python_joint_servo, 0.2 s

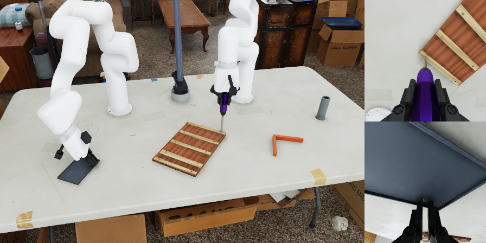R joints -19 19 -6 128 35 48 41, 471 -447 32, 3 42 -91, -100 6 0, 7. L joints 12 -20 21 143 7 53 29, 368 123 188, 5 -1 -100, 1 -100 1, 27. Camera 1471 -265 861, -81 15 -56, 18 98 0
right.servo_j([-0.331, 0.337, -0.110, 2.242, 0.610, 0.834, 0.721])
right.gripper.move(0.007)
left.servo_j([0.214, -0.340, 0.369, 2.492, 0.130, 0.929, 0.499])
left.gripper.move(0.027)

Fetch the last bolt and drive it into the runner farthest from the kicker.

right.servo_j([-0.332, 0.344, -0.109, 2.241, 0.614, 0.828, 0.716])
right.gripper.move(0.002)
left.servo_j([0.215, -0.343, 0.370, 2.508, 0.132, 0.909, 0.498])
left.gripper.move(0.002)
